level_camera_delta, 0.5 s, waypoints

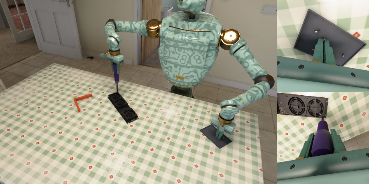R -144 619 1109, 0 100 0, -75 0 66, 37. L 450 806 709, 0 100 0, -71 0 70, 3. Base. Camera 821, 0 58 81, 100 -1 0

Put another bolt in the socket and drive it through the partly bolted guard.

R500500500500500500490 L500500500500500500503 B500500500
